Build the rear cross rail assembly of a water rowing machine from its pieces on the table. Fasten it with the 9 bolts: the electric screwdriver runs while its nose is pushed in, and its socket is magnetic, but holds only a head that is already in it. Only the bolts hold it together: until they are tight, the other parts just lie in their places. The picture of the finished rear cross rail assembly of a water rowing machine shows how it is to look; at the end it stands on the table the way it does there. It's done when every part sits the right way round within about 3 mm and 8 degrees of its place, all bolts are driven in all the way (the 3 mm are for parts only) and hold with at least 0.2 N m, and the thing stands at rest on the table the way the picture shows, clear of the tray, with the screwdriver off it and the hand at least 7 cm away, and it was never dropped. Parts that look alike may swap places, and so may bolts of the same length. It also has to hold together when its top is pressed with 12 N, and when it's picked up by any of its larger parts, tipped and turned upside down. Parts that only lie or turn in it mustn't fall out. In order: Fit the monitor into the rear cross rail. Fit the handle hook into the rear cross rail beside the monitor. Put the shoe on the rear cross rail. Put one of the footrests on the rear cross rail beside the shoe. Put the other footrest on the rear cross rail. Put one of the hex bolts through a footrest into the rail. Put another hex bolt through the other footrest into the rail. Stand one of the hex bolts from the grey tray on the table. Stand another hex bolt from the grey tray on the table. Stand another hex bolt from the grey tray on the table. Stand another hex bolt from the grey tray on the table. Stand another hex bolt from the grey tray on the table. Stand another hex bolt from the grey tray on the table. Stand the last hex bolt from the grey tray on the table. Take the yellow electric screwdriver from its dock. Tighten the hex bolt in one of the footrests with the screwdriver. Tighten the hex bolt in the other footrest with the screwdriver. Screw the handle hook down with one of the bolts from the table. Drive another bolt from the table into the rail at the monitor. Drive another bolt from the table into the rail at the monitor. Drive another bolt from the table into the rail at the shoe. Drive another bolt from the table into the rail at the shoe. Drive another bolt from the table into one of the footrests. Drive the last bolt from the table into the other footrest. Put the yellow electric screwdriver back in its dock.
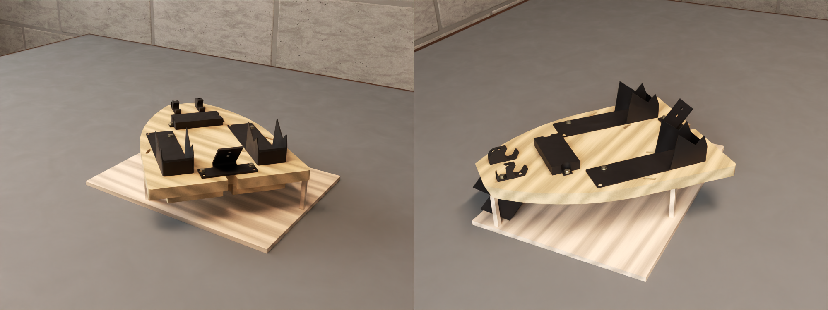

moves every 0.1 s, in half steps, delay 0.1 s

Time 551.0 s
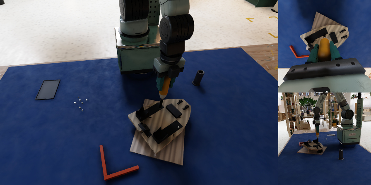C550 R527607347501600499594500534035e510483394

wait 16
R500500500
R500502500
R500502500
R500502500
R500502500
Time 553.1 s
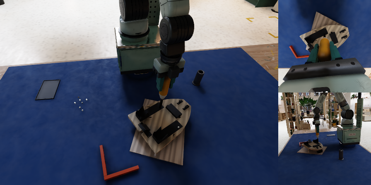C550 R527607347500600499594500534035e510483393

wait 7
R500504500
hold
R500506500
hold
hold
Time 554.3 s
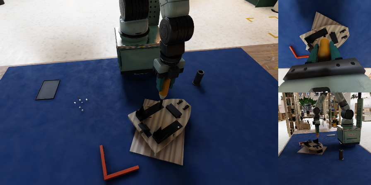C550 R527608347501600499594500534035e510483393

R500506500
hold
hold
R500504500
